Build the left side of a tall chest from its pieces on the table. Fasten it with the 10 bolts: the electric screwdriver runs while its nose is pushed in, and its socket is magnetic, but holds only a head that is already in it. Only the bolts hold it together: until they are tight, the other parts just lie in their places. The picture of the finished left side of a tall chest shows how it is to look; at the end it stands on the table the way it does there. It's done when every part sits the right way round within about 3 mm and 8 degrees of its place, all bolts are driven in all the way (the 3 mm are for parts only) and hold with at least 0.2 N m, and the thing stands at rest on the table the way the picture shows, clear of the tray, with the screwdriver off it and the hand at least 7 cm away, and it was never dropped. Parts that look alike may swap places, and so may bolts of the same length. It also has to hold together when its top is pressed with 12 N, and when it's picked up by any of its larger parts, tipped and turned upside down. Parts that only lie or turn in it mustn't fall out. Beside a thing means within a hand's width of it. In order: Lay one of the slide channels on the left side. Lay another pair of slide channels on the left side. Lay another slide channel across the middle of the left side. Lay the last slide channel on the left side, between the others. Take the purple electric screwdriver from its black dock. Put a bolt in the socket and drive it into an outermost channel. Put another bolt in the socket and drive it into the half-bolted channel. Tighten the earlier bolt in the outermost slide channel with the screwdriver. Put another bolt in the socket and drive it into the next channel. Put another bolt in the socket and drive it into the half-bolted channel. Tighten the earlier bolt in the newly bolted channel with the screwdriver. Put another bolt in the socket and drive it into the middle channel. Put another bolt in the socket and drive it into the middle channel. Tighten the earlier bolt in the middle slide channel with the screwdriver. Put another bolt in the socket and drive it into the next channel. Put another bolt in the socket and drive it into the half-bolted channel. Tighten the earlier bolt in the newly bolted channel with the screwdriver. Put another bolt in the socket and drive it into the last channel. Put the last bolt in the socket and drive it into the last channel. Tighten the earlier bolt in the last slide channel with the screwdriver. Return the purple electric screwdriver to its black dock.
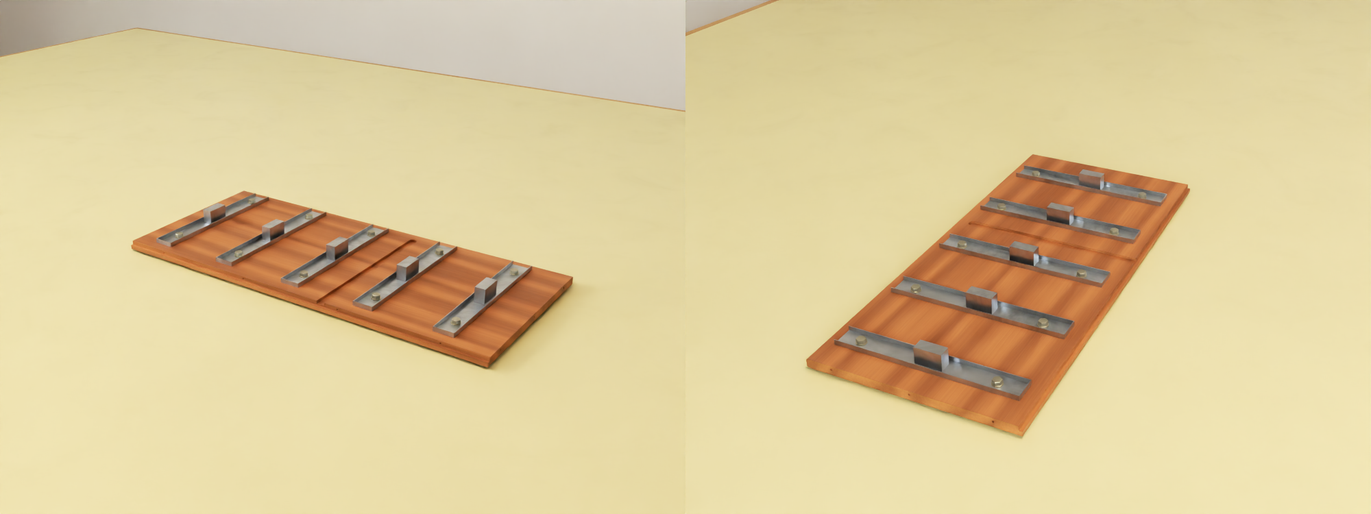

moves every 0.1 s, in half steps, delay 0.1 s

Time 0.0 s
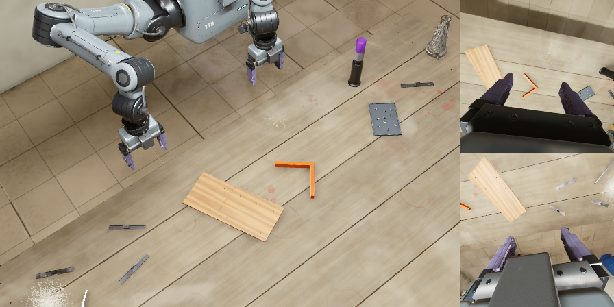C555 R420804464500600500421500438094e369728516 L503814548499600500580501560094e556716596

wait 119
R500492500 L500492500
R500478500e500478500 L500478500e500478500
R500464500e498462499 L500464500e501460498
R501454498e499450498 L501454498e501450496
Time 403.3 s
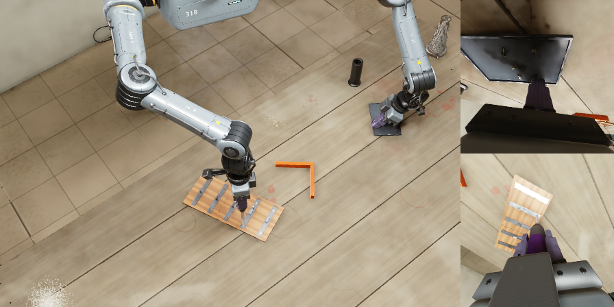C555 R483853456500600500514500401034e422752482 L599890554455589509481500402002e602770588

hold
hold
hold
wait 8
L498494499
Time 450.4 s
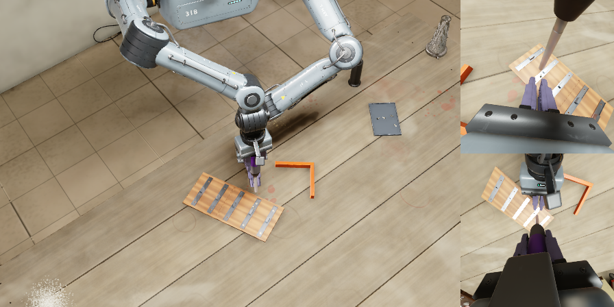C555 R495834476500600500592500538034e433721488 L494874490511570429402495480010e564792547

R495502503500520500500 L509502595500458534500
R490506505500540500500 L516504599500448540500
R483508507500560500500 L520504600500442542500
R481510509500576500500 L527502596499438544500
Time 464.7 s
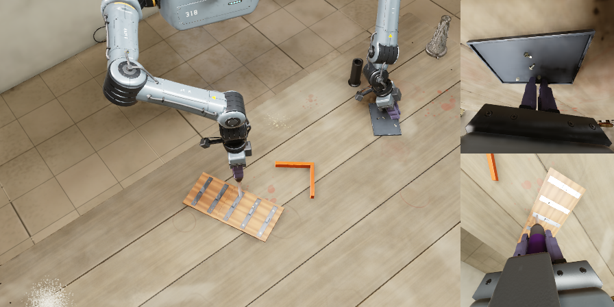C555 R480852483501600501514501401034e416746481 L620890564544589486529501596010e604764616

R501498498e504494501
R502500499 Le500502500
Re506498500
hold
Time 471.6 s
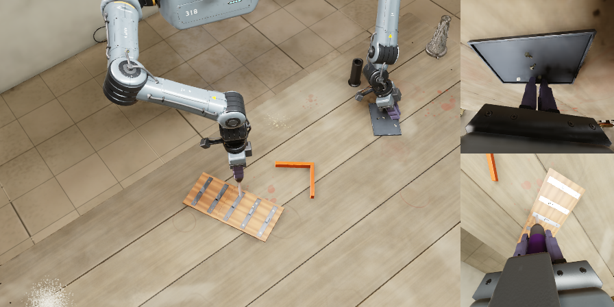C555 R481852482501600501514501401034e416746481 L620890563544589486529501596010e604764616

L499502502500502500500
hold
R500504500
L499502502500500500490
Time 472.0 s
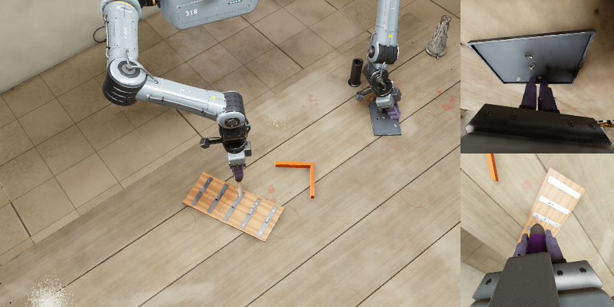C555 R481852482501600501514501401034e416746481 L620890563544589486530501595010e604764616

R500504500
hold
hold
hold
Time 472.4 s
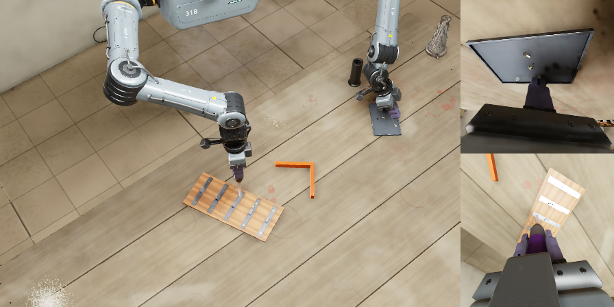C555 R481853482501600501514501401034e416746481 L620890564544589486530501595002e604764616

hold
hold
hold
hold
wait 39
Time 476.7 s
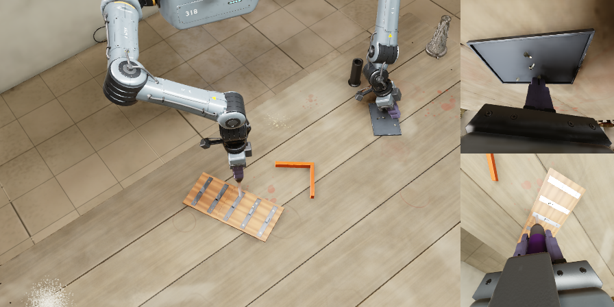C555 R481853482501600501514501401034e416746481 L620890563544588486530501596002e604764616

hold
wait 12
L500496500
R499506502 L500484500
R499508502 L498464499502502501500
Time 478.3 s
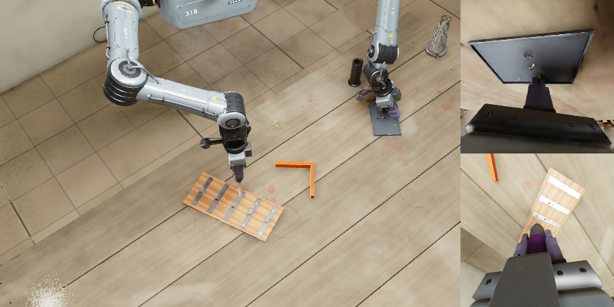C555 R481853482501600501514501401034e416746481 L620888563544589485530501595002e604763617

R499508502 L495446496504508499500
R499508502 L486450485510522501500
L470468476520540504500
R497508503 L454486465526558504500
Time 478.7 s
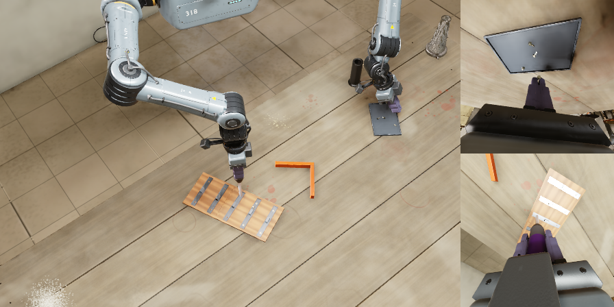C555 R481853482501600500514500401034e416746481 L617879561542590485542495591002e605757619

L446498458528572504500
R499508504 L439502454530580505500
L437502452528582504500
R499508502 L439504452525584506500
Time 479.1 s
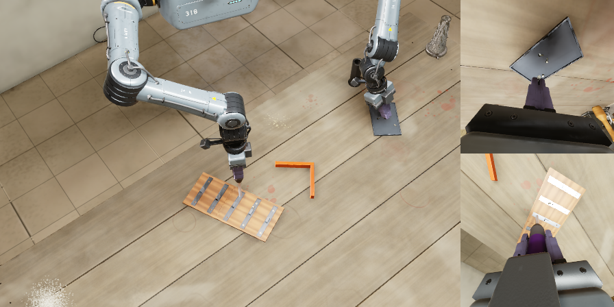C555 R481853482501600500514500401034e416746481 L603878550529595485588480544002e605761614

L439504454524586505500
R499508504 L439502454520586504500e499516462
L439502452515586505500
L439502452513588504500
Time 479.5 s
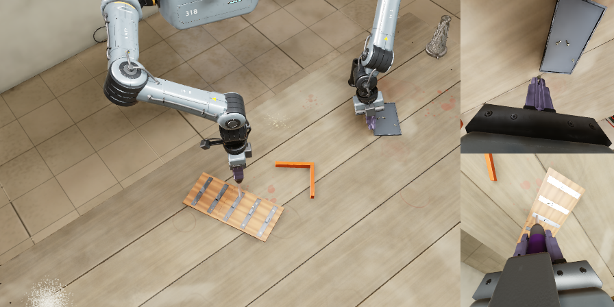C555 R480853482500600500514500401034e417746481 L590879541517597485597480485002e604765606

L437502454511588503500
L437502454508588502500
L439502454503588503500
L439502454501588504500e495512455
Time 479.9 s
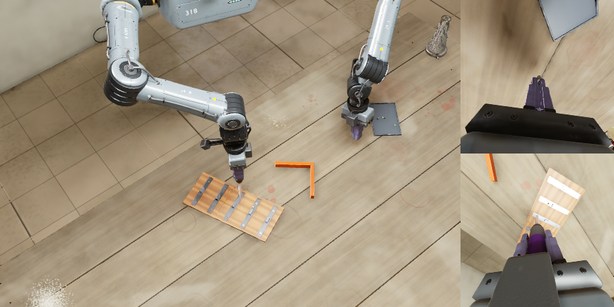C555 R481853482501600501514501401034e416746481 L576879531504599485565485426002e602770597

L439500452499588504500
L439500452495588503500
R501504504 L437500454493588502500
R499504504 L439500454489588503500
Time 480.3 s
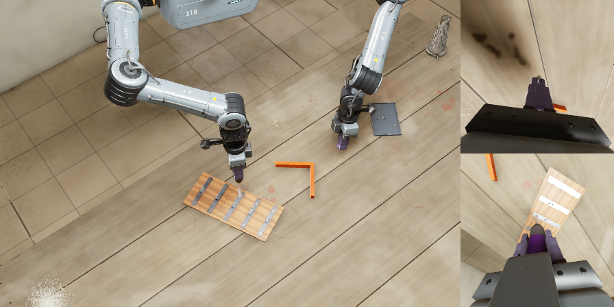C555 R481853482501600501514500401034e416746481 L563879520491598484503484401002e600773586

R497502503 L439500454487588502500e486504450
L441500455483586501500
L437498452480586502500
L438500456478586504500
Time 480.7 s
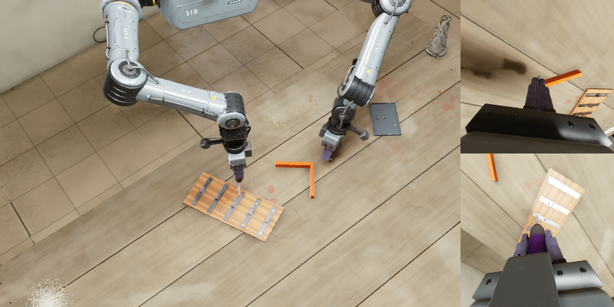C555 R481853482501600500514500401034e416746481 L547879509477596484435472429002e596774575

L439500454474586503500
L439500454472584502500
L439498452470584503500e473498446
L441498453466582502500
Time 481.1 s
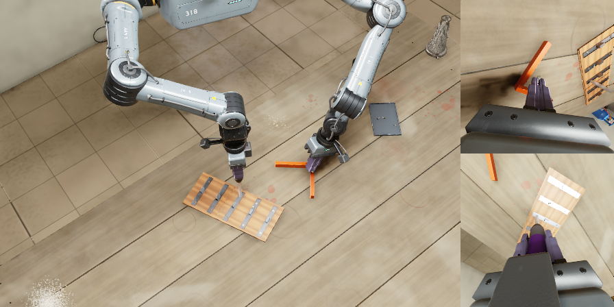C555 R481853482501600500514500401034e416746481 L533879498463592484408461490002e590775563

L439498454463580504500
L438500458461580503500
L441498455457578504500
L441498453455576503500
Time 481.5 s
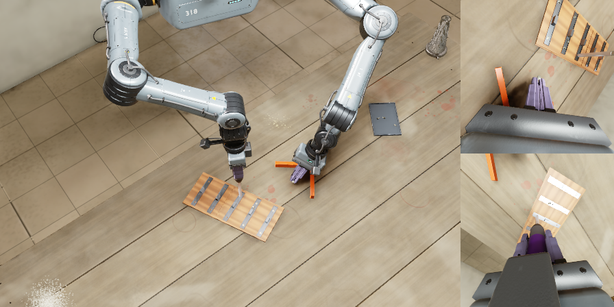C555 R481853482501600500514500401034e416746481 L521879489452586484420465549002e583775552

L441500455455574503500
L445498460457564504500
L455500468463552504500
L462508474470540501500
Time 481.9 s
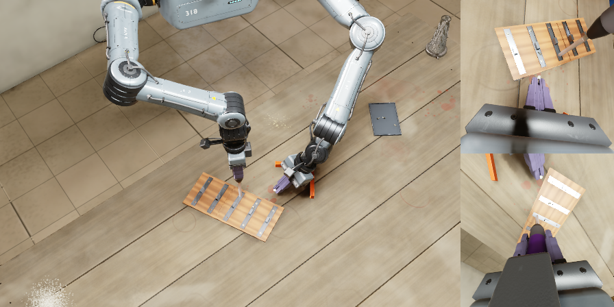C555 R480853482501600500514500401034e416746481 L508878479441579484459487590002e573775543

L465516479477530501500
L467526486485518502500
L472536489494508500500
L481532494
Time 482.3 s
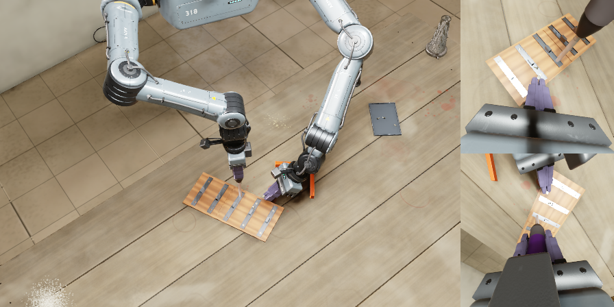C555 R480853482501600500514500401034e416746481 L501883475437576485478501597002e565780539

L489520497
L496514501
L498510501
L499508502
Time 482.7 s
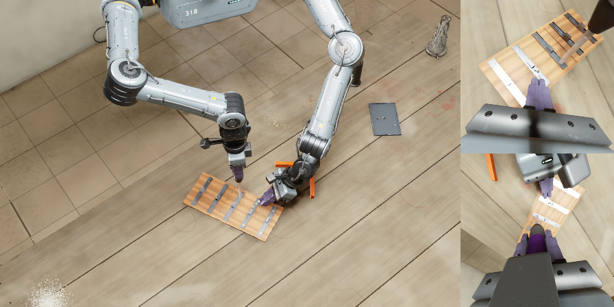C555 R480853482501600500514500401034e416746481 L498887474437576485478501598002e561782538

L498508499
hold
hold
hold
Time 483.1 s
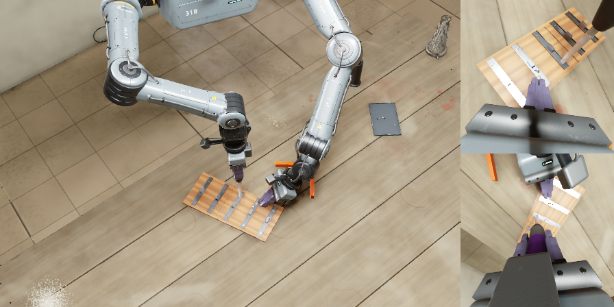C555 R481853482501600500514500401034e416746481 L498888474437576485478501598002e561782538

hold
hold
hold
hold
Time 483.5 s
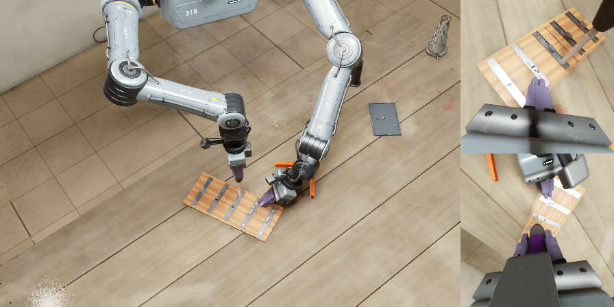C555 R480853482501600501514501401034e416746481 L498888474437576485478501598002e561782538

hold
hold
hold
hold
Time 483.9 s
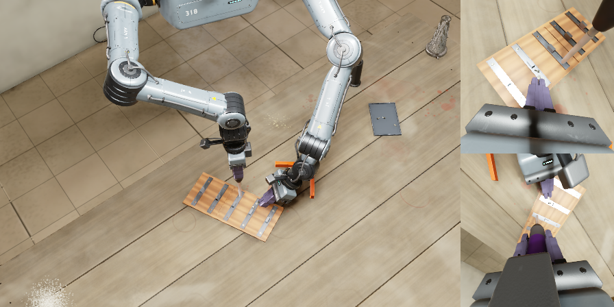C555 R480853482501600501514501401034e416746481 L498888474437576485478501598002e561782538

hold
hold
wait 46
R499502502500498500500
R499502502500492500500
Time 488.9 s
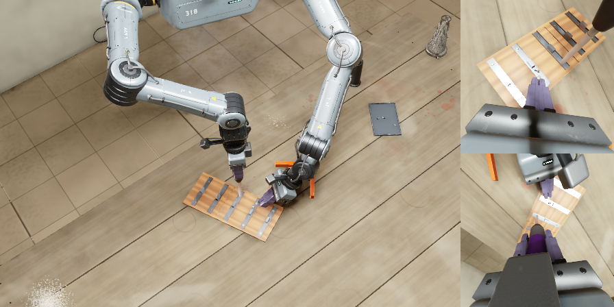C555 R480853482501600501515501401034e416746481 L498888474437576485478501598002e561782538

R500496500500492500500
R500486500
R500468500
R500450500
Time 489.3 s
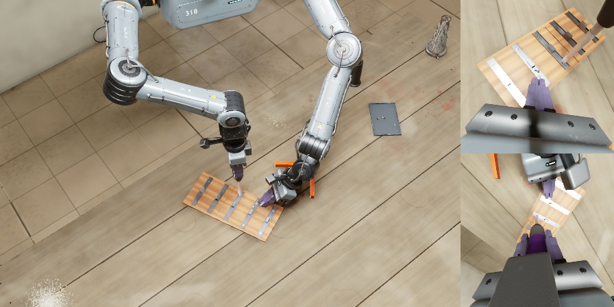C555 R480850483501600501518501402034e416744481 L498888474437576485478501598002e561782538

R498440499500504500500 L499500502
R498434499500506500500 L499490504
R500442500500506500500 L489476507499500502500
R502460501 L479464513498500506500
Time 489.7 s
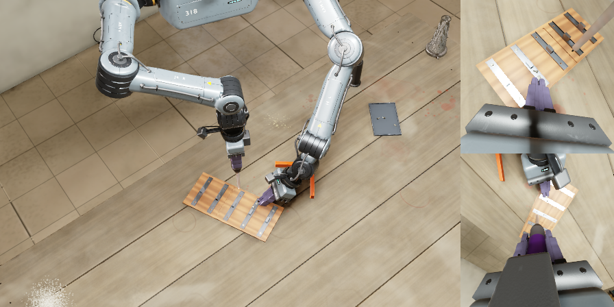C555 R480836483501600500515500401034e412737481 L497886475437576485478501598002e563781539

R500480500 L465466527498500508500
R500492500 L453476538498500512500
L451484537498500512500
L456486526498500508500
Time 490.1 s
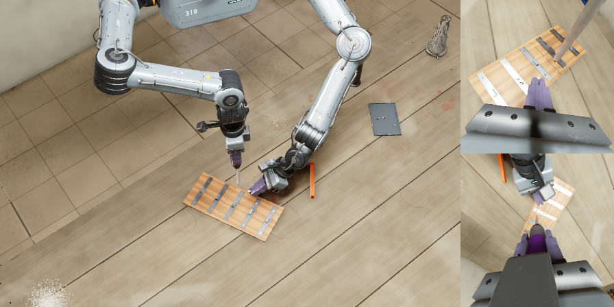C555 R480834483501600501514501401034e412735481 L488880482431571484478501597002e568781542

L467486511498502506500
L476490503
L485494500
L494496500
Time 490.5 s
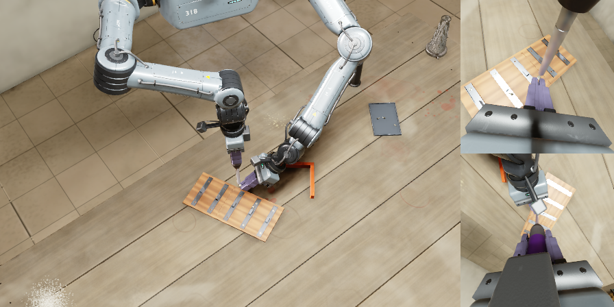C555 R480834483501600501514501401034e412735481 L482877483430569484478501598002e568781542

hold
hold
hold
hold
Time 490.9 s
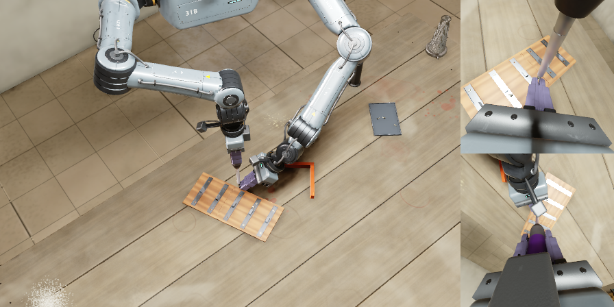C555 R480834483501600501514501401034e412735481 L482877484430569484478501598002e568781542

hold
hold
hold
hold
hold
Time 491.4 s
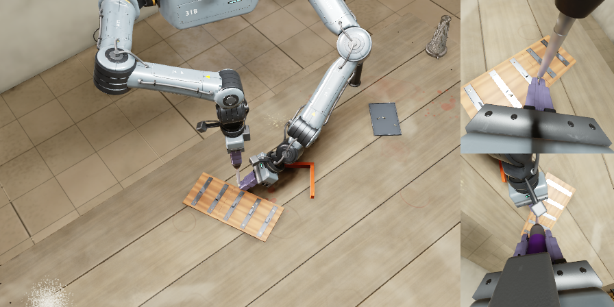C555 R480834483501600501514501401034e412735481 L482877484430569484478501598002e568781542

hold
hold
hold
hold
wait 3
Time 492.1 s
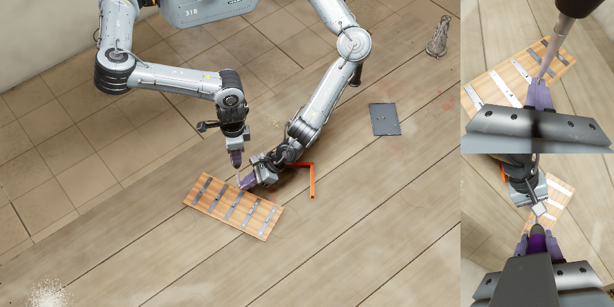C555 R480834483501600501514501401034e412735481 L482877484430569484478501598002e568781542

hold
hold
hold
hold
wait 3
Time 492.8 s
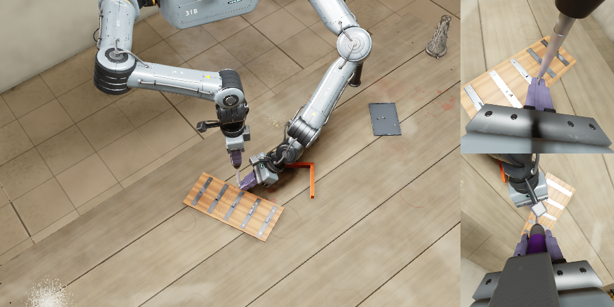C555 R480834483501600501514501401034e412735481 L482877484430569484478501598002e568781542

hold
hold
hold
hold
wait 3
